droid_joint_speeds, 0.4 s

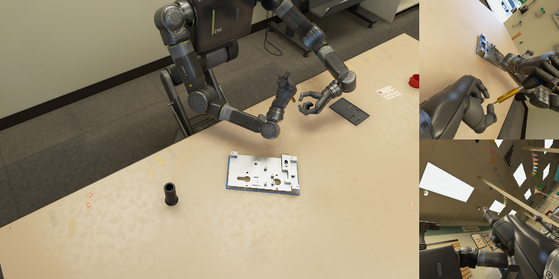R joints 37 -1 -31 60 149 -95 -14, 376 40 257, -87 28 40, 49 64 60, 0, tips 67 94 79, 21 39 77, 5 34 73, -11 30 69, -28 40 74. L joints 39 37 -38 74 115 -81 15, 428 131 89, -70 -69 -18, -70 59 40, 6, tips 18 -32 106, 18 -62 108, 7 -43 74, -10 -40 66, -22 -39 59. Torso joints 272. Base. Camera 1072 -720 1057, -54 35 -77, 54 84 0

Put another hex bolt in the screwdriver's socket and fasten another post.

[0.05, 0.18, 0.14, 0.00, 0.01, 0.06, 0.06, 1.00, 0.000, 0.000, 0.000, 0.000, 0.000, 0.000, 0.000, 0.000, 0.000, 0.000, 0.000, 0.000, 0.000, 0.000, 0.000, 0.12, 0.01, -0.18, 0.40, -0.46, 0.56, 0.41, 0.94, 0.000, 0.000, 0.000, 0.000, 0.000, 0.000, 0.000, 0.000, 0.000, 0.000, 0.000, 0.000, 0.000, 0.000, 0.000, 0.000, 0.000, 0.000, 0.000]
